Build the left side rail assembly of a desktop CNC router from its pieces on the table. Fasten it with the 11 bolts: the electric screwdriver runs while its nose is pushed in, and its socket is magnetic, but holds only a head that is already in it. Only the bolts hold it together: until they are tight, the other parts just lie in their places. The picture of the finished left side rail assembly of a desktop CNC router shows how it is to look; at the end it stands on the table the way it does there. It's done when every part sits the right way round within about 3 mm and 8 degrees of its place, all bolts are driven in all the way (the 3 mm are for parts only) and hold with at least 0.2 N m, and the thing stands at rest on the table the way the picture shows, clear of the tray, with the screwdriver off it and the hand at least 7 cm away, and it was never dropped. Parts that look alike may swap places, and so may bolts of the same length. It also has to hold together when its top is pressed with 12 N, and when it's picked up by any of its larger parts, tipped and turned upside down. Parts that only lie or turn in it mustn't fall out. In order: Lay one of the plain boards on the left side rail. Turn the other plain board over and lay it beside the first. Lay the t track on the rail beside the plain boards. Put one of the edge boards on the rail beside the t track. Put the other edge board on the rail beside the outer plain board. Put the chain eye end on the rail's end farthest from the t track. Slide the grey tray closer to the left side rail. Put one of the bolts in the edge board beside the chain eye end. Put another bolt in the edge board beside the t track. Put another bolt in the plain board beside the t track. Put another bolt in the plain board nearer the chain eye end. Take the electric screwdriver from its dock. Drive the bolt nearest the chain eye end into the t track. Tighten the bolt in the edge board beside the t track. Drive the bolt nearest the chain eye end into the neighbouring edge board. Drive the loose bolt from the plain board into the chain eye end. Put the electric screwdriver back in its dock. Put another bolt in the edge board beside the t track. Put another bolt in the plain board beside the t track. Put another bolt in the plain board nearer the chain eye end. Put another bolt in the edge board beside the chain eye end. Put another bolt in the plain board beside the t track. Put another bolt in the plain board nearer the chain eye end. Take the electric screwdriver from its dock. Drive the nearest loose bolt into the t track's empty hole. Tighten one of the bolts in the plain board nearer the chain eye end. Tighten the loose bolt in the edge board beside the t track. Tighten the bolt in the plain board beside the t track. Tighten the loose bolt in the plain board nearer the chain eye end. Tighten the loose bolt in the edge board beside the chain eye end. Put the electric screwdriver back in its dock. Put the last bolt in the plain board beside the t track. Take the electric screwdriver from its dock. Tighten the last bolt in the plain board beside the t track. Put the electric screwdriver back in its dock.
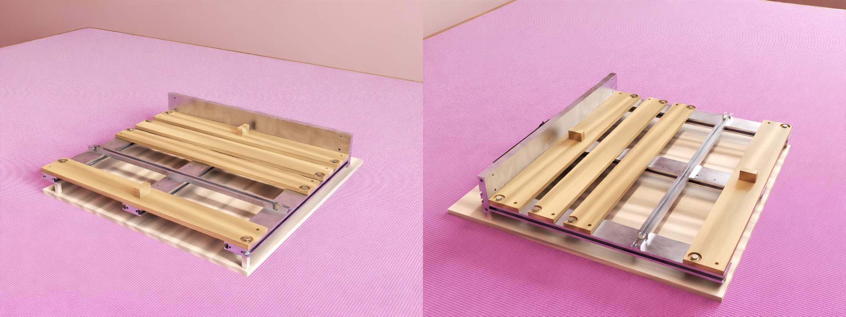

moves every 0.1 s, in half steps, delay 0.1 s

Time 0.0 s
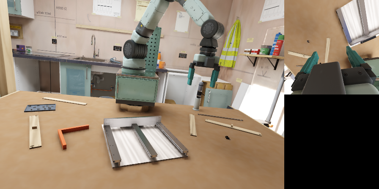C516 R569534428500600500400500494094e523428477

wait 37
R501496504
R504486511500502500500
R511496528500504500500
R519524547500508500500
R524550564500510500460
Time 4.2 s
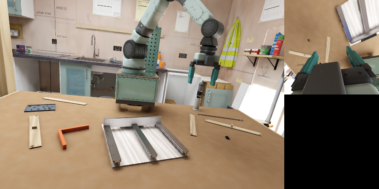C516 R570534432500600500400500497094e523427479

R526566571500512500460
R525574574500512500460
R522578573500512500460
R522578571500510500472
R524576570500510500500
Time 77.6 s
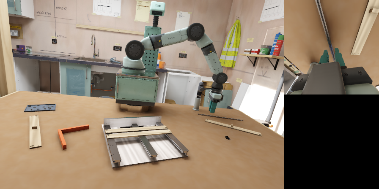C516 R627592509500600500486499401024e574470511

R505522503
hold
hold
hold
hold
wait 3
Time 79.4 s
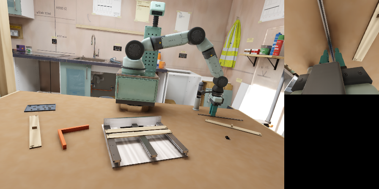C516 R629597508500600500489500401024e576476510

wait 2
R500502500
R500506500
R502510499498498501500
R502510499
R500510500
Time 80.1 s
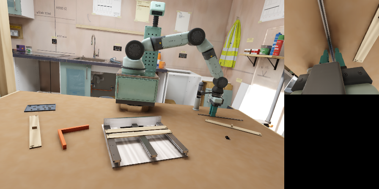C516 R629598508500600500490500401024e576477510

R500508500
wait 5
R500500500500500500476
hold
hold
hold
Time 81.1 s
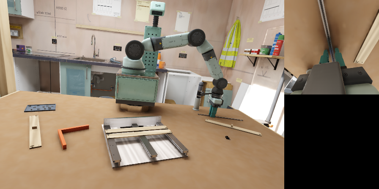C516 R629600508500600500490500401024e577478511

hold
hold
hold
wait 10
R497494497500502500500
R491480490500506500500
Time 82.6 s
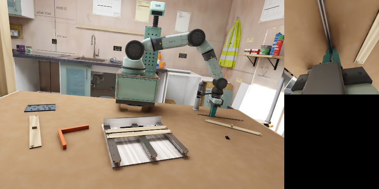C516 R629599508500600500490500401010e577478511

R478470475500516500500
R460470458500530500500
R444478442500542500500
R437484430500550500500
R431490425500554500500
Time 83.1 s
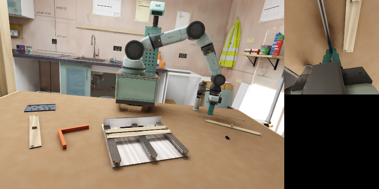C516 R619593498500600500465500406010e573469507

R429490426500554500500
R428490424500554500500
R430490423501552502500
R429492426501554502500
R432494427500552500500
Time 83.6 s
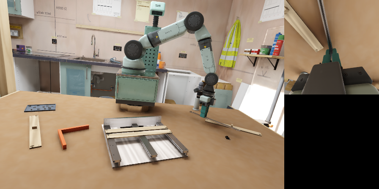C516 R600590477500600500424500435010e567460495

R432492427500552500500
R430490427500554500500
R430492427498554501500
R430492427499552502500
R429494426501552502500
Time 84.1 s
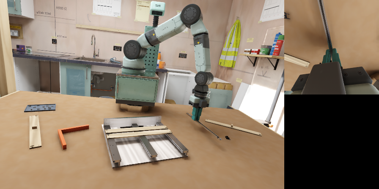C516 R581588458500600500402499480010e559455482

R428494428500554500500
R428492428500554500500
R432490429500552500500e469494459
R432490427500552500500
R430490427500554500500
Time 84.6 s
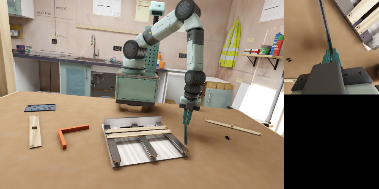C516 R562586438499600500404499529010e550453469

R428490428498554501500
R430490429498554501500
R430492429500552500500
R430494427500552500500
R432498429500552500500
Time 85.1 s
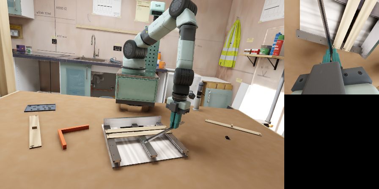C516 R543584419500600501430499571010e542453459

R438500433500548500500
R445506444498540501500
R454512451498534501500
R467518466500524500500
R482520482500512500500
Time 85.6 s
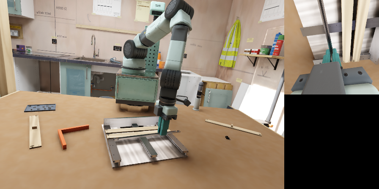C516 R529585403500600501462499593010e536459450

R492518494
R498510499500502500500
hold
hold
hold
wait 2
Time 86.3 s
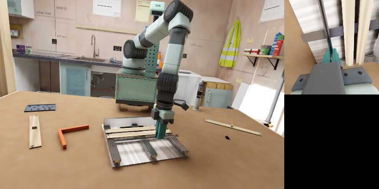C516 R527588402500600501466499594010e535462447

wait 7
R498504501
R498512499
R497516497
hold
hold
R500500500
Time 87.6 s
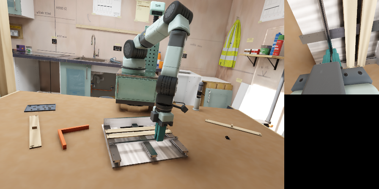C516 R527591402500600501466499594010e535464445

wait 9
R500502500
R500504500
R500504500
R500504500
R500504500
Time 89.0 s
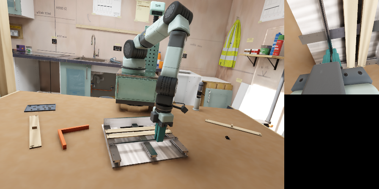C516 R527591402500600501466499594010e534464445

R500506500
hold
R500506500
hold
hold
R500504500
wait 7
Re486496494
hold
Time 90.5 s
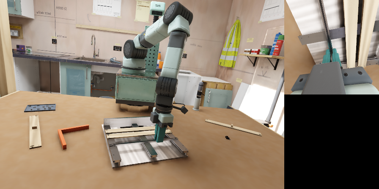C516 R527592402500600501466499594010e534465445

R498504501498500501515
R500504500500500500509
hold
hold
hold
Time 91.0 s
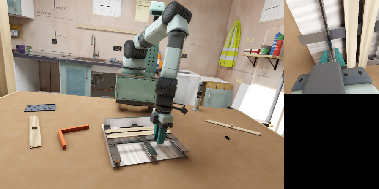C516 R527592402500600501466499594023e533464444

hold
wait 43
R501492502
R506478505500498500500
R525470513498494501505
R550472526498490501500
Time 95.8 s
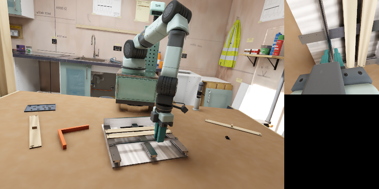C516 R527590402500600501466499594019e533463445

R569482540500488500500
R582486550500486500500
R585494553500484500500
R590498554500482500500
R592500553500482500500
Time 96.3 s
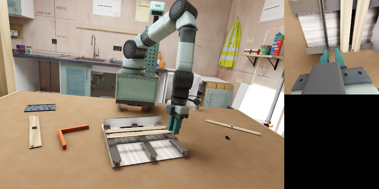C516 R545586413500600500455500589024e543458456

R592500553500482500503
R589500552502482499500
R587500551502482499500
R589500552500482500500
R588500548500484500494
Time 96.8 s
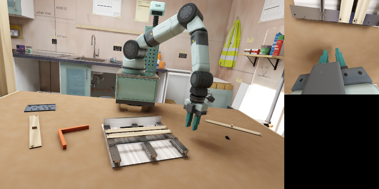C516 R570585427500600500440499580027e555459470

R591500550500484500500
R587500553500484500500
R590502556499482498500
R587502553499482498500
R587502551500484500500
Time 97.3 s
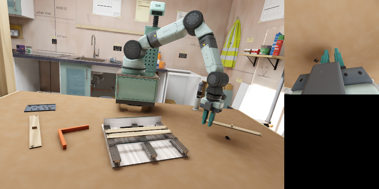C516 R594586441499600500428500570021e565463484

R589500552500484500500
R589500552500482500500
R592502553499482498500
R594504553499482498500
R591504551500484500500
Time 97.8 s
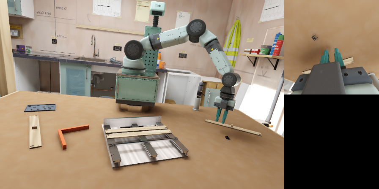C516 R618586455499600499418500557021e572472495

R584506549500484500500
R578510549500484500500
R567514542501488498500
R553518530501490498500
R537522520
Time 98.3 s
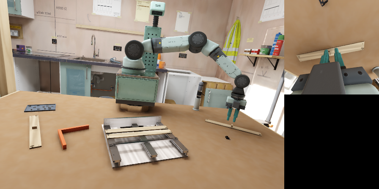C516 R639588468499600499411500545021e578486501

R517524509500496500500
R507520502
hold
hold
hold
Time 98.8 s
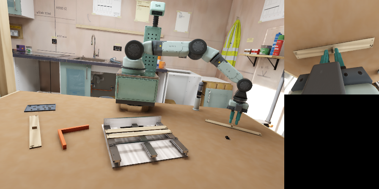C516 R644593471499600499409500542021e579495500

hold
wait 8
R500506500
R499510502
R499512504500502500500
R499512504
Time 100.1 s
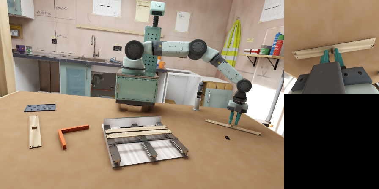C516 R644594471500600499409500542021e579495500

R500512500
R500512500
R500512500
R500510500
R499506498
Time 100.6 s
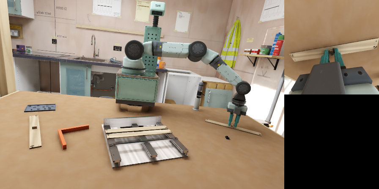C516 R644597472500600499410500543021e580497500

hold
hold
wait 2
R500500500502500499479
hold
hold
